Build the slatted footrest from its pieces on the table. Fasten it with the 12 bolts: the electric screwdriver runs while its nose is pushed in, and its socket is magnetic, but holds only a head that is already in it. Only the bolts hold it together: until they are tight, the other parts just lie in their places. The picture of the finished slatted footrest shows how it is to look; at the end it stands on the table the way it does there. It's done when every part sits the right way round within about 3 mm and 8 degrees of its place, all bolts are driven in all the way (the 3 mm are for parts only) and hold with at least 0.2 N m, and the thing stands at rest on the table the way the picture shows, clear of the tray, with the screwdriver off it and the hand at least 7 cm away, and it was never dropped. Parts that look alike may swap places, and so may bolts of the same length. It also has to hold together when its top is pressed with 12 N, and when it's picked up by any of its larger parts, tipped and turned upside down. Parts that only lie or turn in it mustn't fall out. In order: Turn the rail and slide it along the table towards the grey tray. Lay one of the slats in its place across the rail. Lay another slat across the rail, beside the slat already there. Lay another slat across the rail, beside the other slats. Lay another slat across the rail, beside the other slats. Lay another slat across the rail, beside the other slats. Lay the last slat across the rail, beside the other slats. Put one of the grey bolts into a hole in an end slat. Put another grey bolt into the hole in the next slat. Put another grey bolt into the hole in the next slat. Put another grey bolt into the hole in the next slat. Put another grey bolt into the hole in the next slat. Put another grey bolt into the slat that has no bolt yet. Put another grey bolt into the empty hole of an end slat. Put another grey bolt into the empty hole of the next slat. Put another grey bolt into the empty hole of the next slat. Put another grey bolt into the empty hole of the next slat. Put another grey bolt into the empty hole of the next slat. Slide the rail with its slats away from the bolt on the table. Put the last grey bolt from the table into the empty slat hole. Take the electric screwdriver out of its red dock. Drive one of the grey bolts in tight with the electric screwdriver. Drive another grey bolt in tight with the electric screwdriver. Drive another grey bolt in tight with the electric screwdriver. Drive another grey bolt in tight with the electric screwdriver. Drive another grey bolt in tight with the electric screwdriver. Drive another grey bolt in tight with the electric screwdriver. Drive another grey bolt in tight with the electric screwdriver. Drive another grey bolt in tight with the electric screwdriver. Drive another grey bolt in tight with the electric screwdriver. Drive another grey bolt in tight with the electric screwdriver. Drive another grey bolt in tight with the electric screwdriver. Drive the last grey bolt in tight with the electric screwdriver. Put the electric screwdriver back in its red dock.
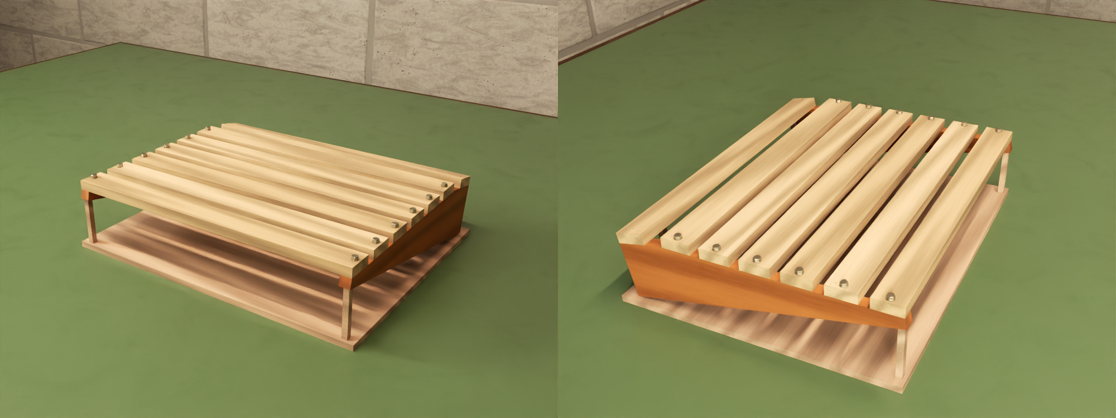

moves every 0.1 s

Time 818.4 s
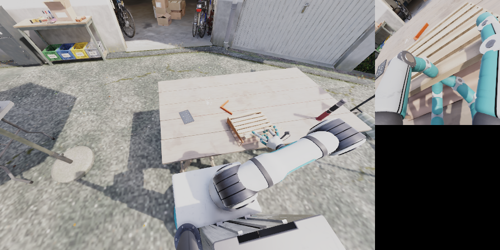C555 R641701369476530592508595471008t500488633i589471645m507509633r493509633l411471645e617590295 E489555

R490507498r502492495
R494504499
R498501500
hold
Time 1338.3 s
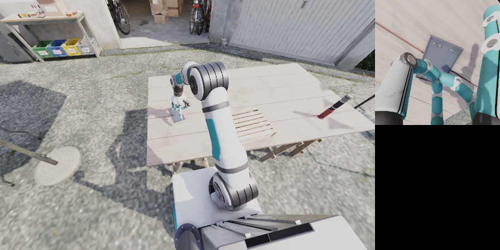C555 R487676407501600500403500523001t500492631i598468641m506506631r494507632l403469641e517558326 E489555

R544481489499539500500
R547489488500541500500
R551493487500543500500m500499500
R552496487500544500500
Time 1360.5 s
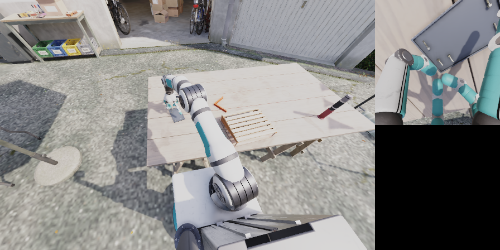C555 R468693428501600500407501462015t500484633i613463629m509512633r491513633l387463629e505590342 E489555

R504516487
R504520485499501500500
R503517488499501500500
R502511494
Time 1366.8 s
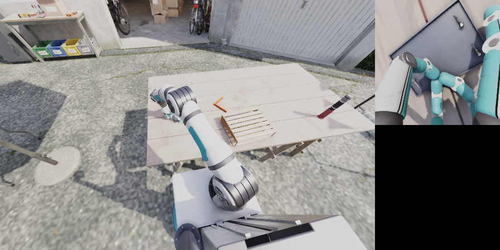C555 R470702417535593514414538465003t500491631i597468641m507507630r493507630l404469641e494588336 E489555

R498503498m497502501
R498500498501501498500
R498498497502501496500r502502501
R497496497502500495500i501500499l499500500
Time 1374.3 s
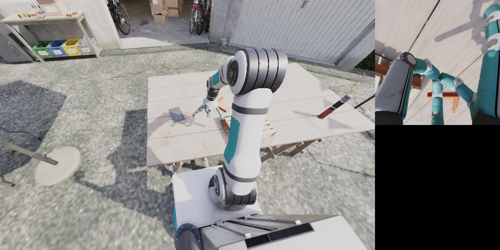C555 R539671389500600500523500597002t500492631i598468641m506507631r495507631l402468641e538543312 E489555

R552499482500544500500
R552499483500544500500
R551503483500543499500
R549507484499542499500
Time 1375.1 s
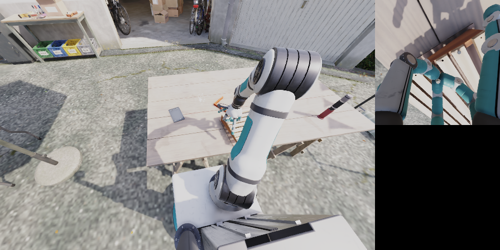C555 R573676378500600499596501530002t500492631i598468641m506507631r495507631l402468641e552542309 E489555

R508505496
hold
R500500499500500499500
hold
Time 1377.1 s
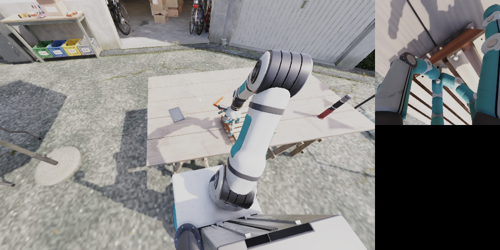C555 R574683380500600499597500524002t500492631i598468641m506507631r495507631l402468641e554546314 E489555

R499507501
R499503499
hold
hold
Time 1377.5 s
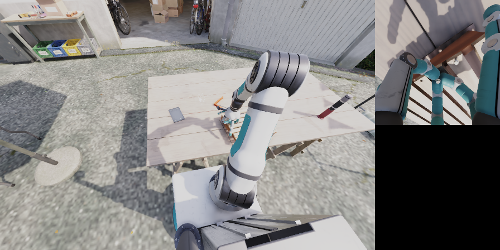C555 R574685380500600499597500524002t500492631i598468641m506507631r495507631l402468641e554547315 E489555

hold
hold
hold
hold
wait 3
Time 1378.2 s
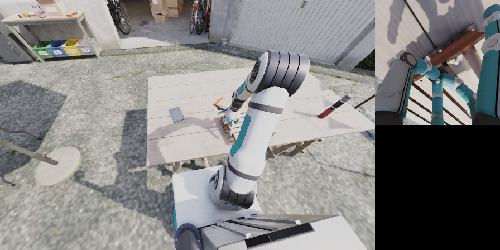C555 R574685380500600499597500524002t500492631i598468641m506507631r495507631l402468641e554547315 E489555

R500500499
R500501499
R500502498
R500503499
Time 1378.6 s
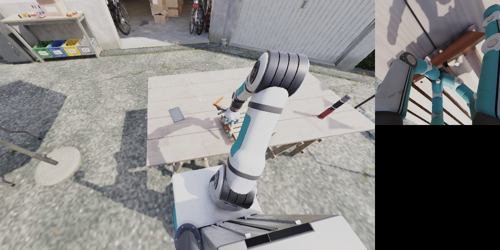C555 R574686380500600499597500524002t500492631i598468641m506507631r495507631l402468641e554547315 E489555

R500503499
hold
hold
hold
hold
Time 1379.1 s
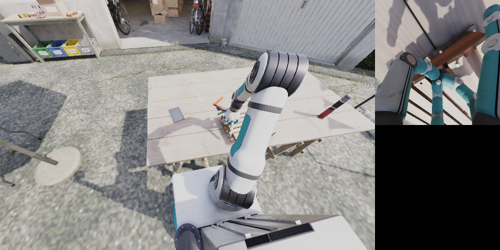C555 R574686380500600499597500524002t500492631i598468641m506507631r495507631l402468641e554547316 E489555

hold
hold
hold
hold
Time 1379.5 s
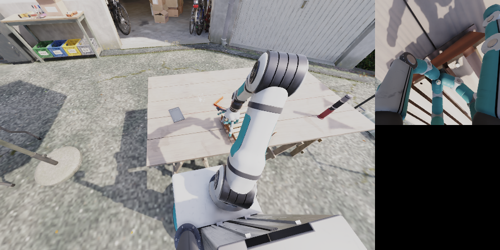C555 R574686380500600499597500524002t500492631i598468641m506507631r495507631l402468641e554547316 E489555

hold
R500498499
R500494499
R500493499
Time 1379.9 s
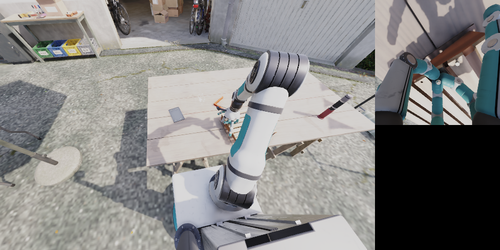C555 R574685380500600499597500524002t500492631i598468641m506507631r495507631l402468641e554547315 E489555

hold
hold
hold
hold
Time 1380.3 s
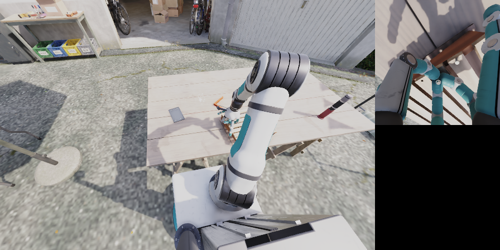C555 R574685380500600499597500524002t500492631i598468641m506507631r495507631l402468641e554546315 E489555

hold
hold
hold
hold
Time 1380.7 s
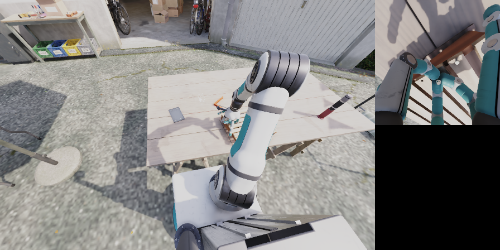C555 R574685380500600499597500524002t500492631i598468641m506507631r495507631l402468641e554546315 E489555

hold
Rm499500500
Ri501500499l499500499
Ri503499498l497499498
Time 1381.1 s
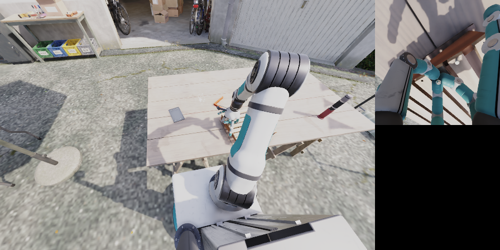C555 R574685380500600499597500524002t500492631i598468641m506508631r495507631l402468641e554546315 E489555

Rt500500501r500500501l496499497
Ri504499497l496499497
Ri503499498l497499498
Ri503499498l497499498
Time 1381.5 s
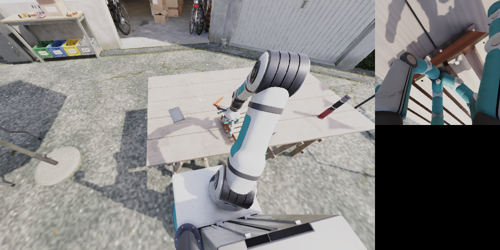C555 R574685380500600499597500524002t500491632i602467638m506508632r495507632l398467638e554546315 E489555

Ri503499498
Rt500501499i501500499m499499499r501499499
Ri498500501m499498499l501500501
Ri496501502l503501502
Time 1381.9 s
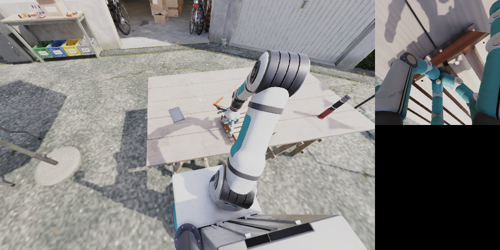C555 R574685380500600499597500524002t500492631i603467637m506507632r495507631l397466637e554546315 E489555

Ri496501503l504501503
Rl504501502
Ri498501502l503501502
Ri498501501
Ri498501501
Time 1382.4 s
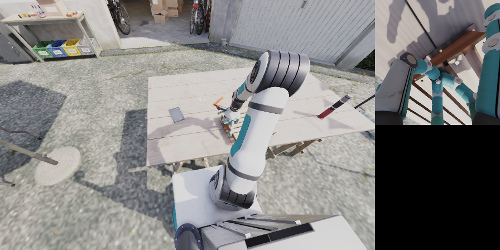C555 R574685380500600499597500524001t500492631i597468641m506507632r495507631l403468641e554546315 E489555

hold
hold
Rl501500500
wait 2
R500500500
R500501500
R500502500
R500502499
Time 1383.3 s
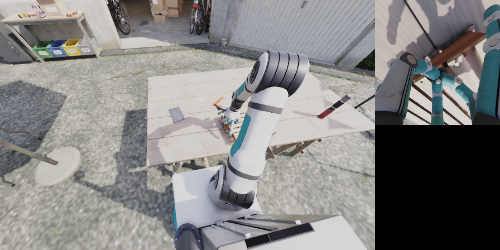C555 R574685380500600499597500524001t500492631i597468641m506507632r495507631l403468640e554547315 E489555

R500502499
R500502499
hold
R500500499
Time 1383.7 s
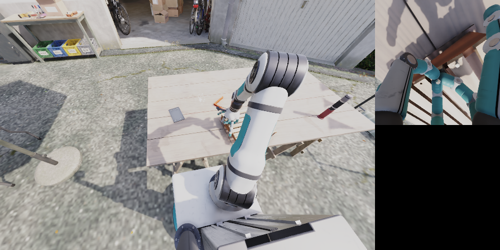C555 R574686380500600499597500524001t500492631i597468641m505507631r495507631l403468640e554547316 E489555

hold
hold
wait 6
Rm499500500
Rm500499500r500499500
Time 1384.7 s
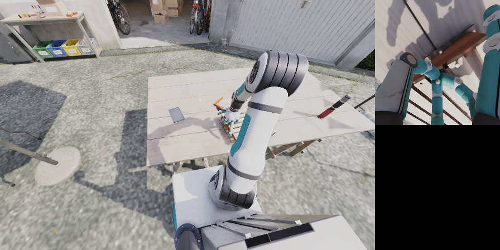C555 R574686380500600499597500524001t500492631i597468641m505507631r495507631l403468640e554547316 E489555

Rt500499500m500501500r500501500
Rm501501500r499501500
Rt500498500m501502500r499502500
Rt500498500
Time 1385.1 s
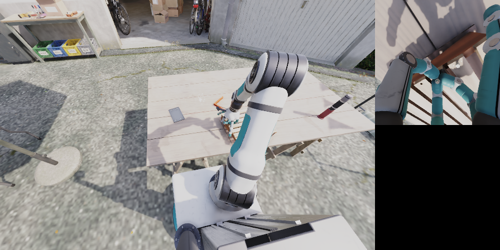C555 R573686380500600499597500524003t500490631i597468641m506508631r494507631l403468640e554547316 E489555

Rt500495500i501500499m504505501r497505501l499500499
Rt500494501i508497495m504506501r497505501l492498495
Ri510497493m505507502r497504502l491497494
Ri510497492m504506502r498503502l491497494
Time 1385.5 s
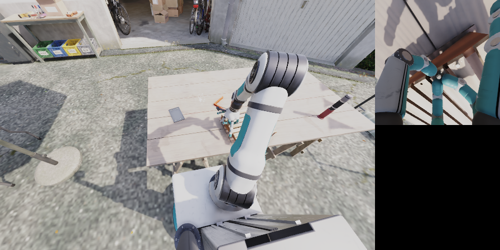C555 R574686380500600499597500524015t500484632i605466636m509513631r492511631l396466636e554547316 E489555

Ri508497493r498503502l492497494
Ri506498495m502504502l493498495
R501499499r498503502
R501497499m501502503l498500498
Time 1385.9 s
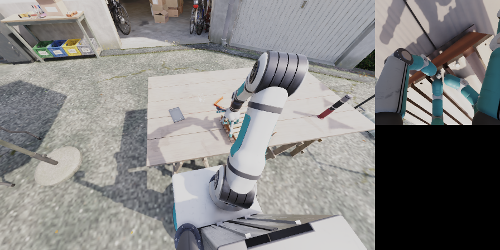C555 R574686380500600499597500524019t500484632i612464630m511516632r490513632l389464631e554547316 E489555

R500491500i501500499
R500484500m499499500r499500500l498499497
R500477494t500501501m498496499r501498500l498499497
R500471483t500501500i500500501m498497498r501498499l498499498
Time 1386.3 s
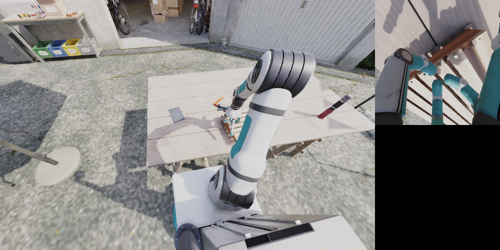C555 R574679379500600499597500524018t500484633i613464629m511515633r490514633l391465633e553544312 E489555

R500474481t500503499i496501504m498497498r502497498l500500499
R500486488t500501500i499500500m499498500r501499500l496499496
Rl496499496
Ri503499497m499499500
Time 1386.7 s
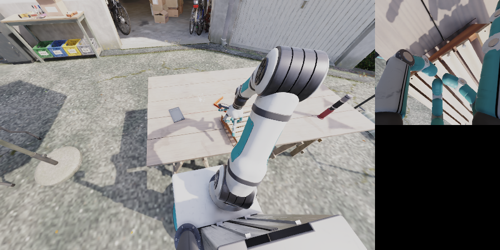C555 R573674375500600499597500524014t500486632i609465633m509513633r491512633l391465633e551540305 E489555

Rt500499500i502499498
Rl498499498
Ri504499496
Ri504499496
Rl496499496
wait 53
R501497499
R500493499
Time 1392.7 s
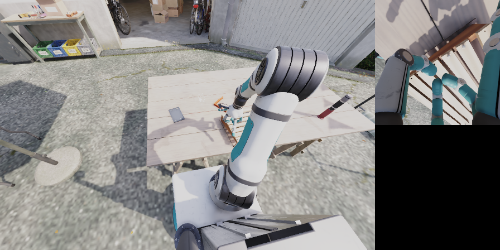C555 R574673375500600499597500524014t500485632i610464632m509512633r491512633l392465633e551540305 E489555

R500489499
R500486498
R501486499
R500488499
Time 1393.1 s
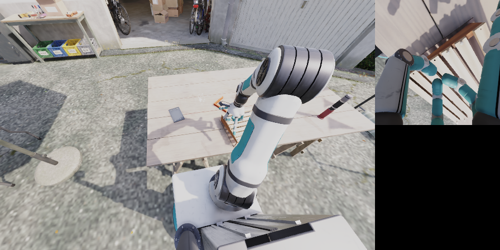C555 R573669375500600499597500524014t500485632i610464632m509512633r491512633l392465633e550538302 E489555

R500491499
R500495499
hold
hold
hold
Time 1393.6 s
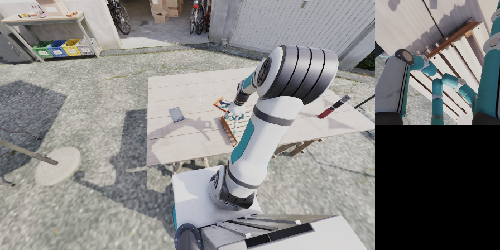C555 R573666375500600499597500524014t500485632i610464632m509512633r491512633l392465633e550538301 E489555

hold
B500499500
B500492500
B499481500
B498468500
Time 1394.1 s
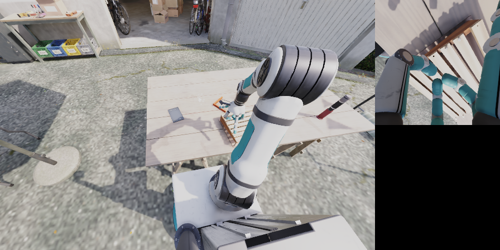C555 R574666375500600499597500524014t500485632i610464632m509512633r491512633l392465633e551538301 E489555

B498457500
B498448499
B498441499
B497436499
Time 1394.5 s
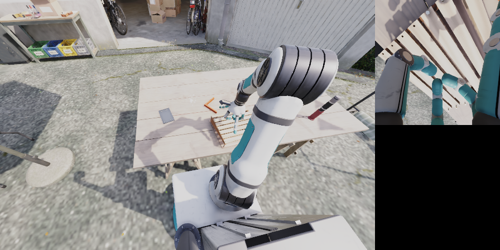C555 R574666375500600499597500524014t500485632i610464632m509512633r491512633l392465633e550538301 E489555

B497434500
B497435500
B497438499
B497443499
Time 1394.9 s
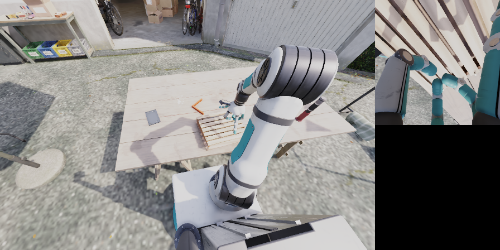C555 R573666375500600499597500524014t500485632i610464632m509512633r491512633l392465633e553538301 E489555

B498450500
B498460500
B499471500
B499483500
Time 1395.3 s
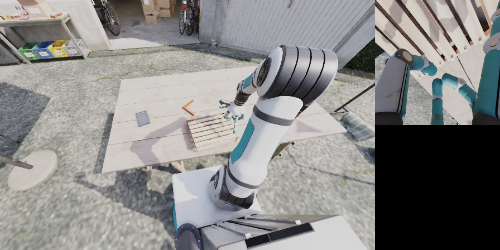C555 R573666375500600499597501524014t500485632i610464632m509512633r491512633l392465633e549538301 E489555

B502494500
B510499500
B520500500
B524500500
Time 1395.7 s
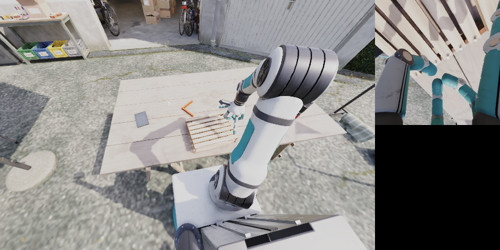C555 R573666375500600500597500524014t500485632i610464632m509512633r491512633l392465633e550538303 E489555

B519500500
hold
hold
hold
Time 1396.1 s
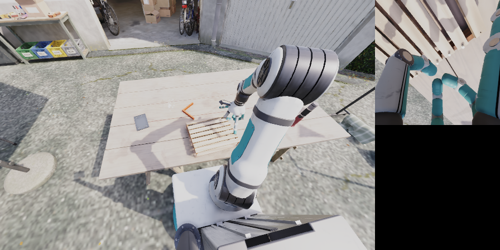C555 R574666374500600499597500524014t500485632i610464632m509512633r491512633l392465633e550538300 E489555

hold
hold
hold
hold
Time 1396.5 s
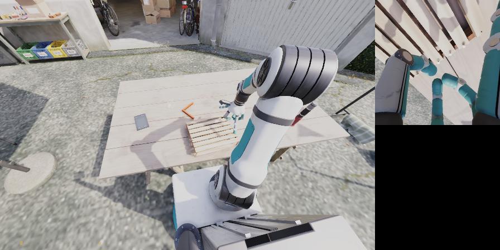C555 R573666375500600499597500524014t500485632i610464632m509512633r491512633l392465633e550538301 E489555

hold
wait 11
R499499499500499500500t500502500i503499497m499498500r502498499l496498496
R494500499500495500500t500501499m499499499r501499499
R486501500500490500500t500503498i501500499m498498498r502497498l498499498
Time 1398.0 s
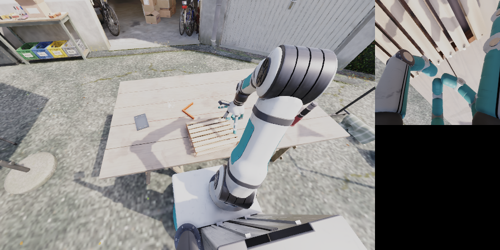C555 R572666375500600499596500527012t500486632i610464632m508511632r492511632l391464633e549538301 E489555

R475503500500482500500t500505497i497501502m497496497r503496497l502501501
R465504501500475500500i494502505r503496497l505502504
R456505501500468500500i494502505l505502504
R450505501500464501500t500502500i496501503m498498499r503498499l503501503
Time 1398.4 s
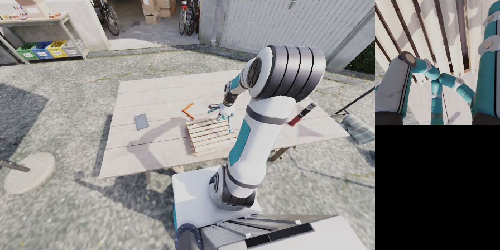C555 R556669376501600499577500564004t500491629i602467638m507508630r493507630l399467639e545538301 E489555

R448505501500462501500t500501500l501500501
R448504501501461501500t500497503i511496490m500502502r500502502l488496489
R448504501501461501500i512496490l488496490
R448503501500462501500
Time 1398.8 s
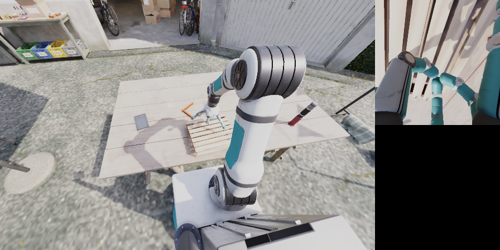C555 R533671377501600499530500596007t500489632i611464631m507509632r493509632l390464631e538538303 E489555

R448502501500462501500
R448501501500461501500
R448500500500461501500
R448499501500462501500
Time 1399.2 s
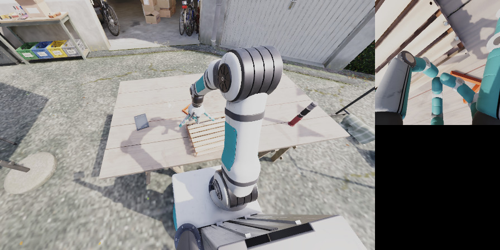C555 R511671378501600499473501596008t500488632i613463629m507510632r493509632l387463629e530539305 E489555

R448499501500462501500
R448499501500461501500
R448499501500461501500
R448499501500462501500
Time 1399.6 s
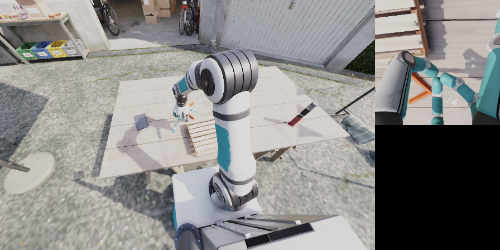C555 R488671379501600499425501566008t500488632i613463629m507510632r493509632l387463629e521542307 E489555

R448499501500462500500
R449498501500461500500
R448498502500461501500
R448498501500462501500
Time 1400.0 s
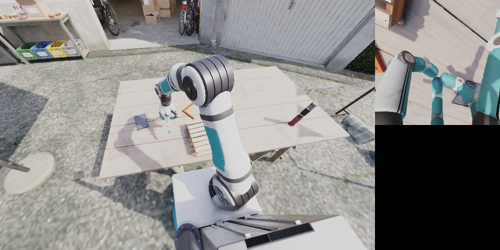C555 R466671380501600499401502515008t500488632i613463629m507510632r493509632l387463629e511547310 E489555

R448499501500462501500
R448499502500461501500
R449500502500461501500
R449501502500462501500
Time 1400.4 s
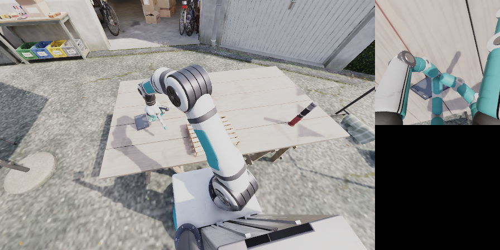C555 R444671381501600500409501459008t500488632i613463629m507510632r493509632l387463629e500555313 E489555

R449504501500462501500
R450507500500463501500
R451513501500464501500
R453519502501466501500
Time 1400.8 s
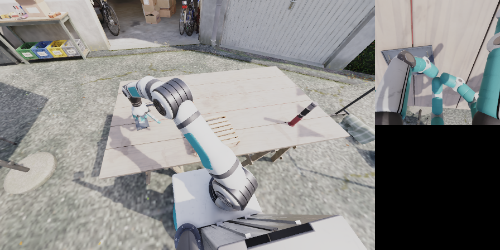C555 R422676382501600499444500417008t500488632i613463629m507510632r493509632l387463629e488567317 E489555

R456526501501468501500
R461529501500470501500
R468528501500475501500
R474524500501480501500
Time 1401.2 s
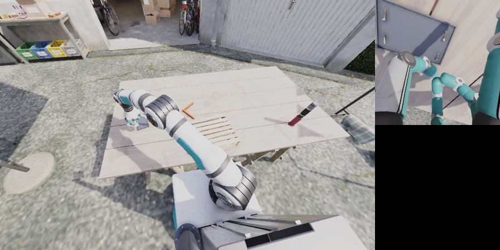C555 R406688383501600500481500402008t500488632i613463629m507510632r493509632l387463629e478586320 E489555

R482517500501486501500
R490511499500491501500
R496504499500496501500
hold
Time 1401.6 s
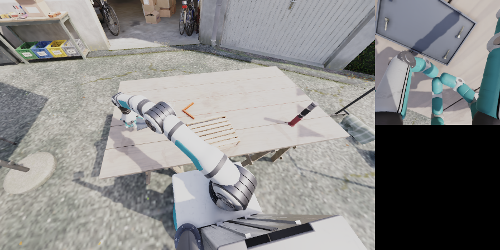C555 R402692383501600500493500400008t500488632i613463629m507510632r493509632l387463629e475594321 E489555

hold
hold
hold
hold
hold
hold
hold
hold
R501499499
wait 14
R502499499
